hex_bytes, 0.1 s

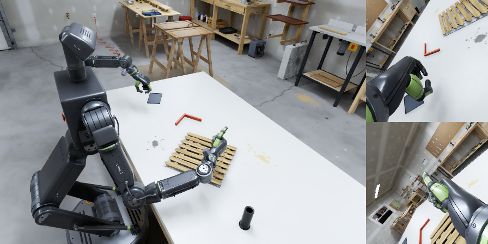R 169 706 892, -25 -11 96, 96 -16 23, 0, tips 65 95 79, 22 35 63, 6 32 58, -11 29 52, -27 35 68. L -220 770 1351, 0 100 0, -99 0 11, 4, tips 17 -33 107, 18 -61 108, 6 -43 74, -10 -41 66, -22 -39 60. Base. Camera 942, 2 59 81, 100 -4 0

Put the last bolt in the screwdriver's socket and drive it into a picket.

7EE7FD7FE800800800FF6800800800800800800800800800800800800800800800800800800800800800F6B800800800800800800800800800800800800800800800800800800
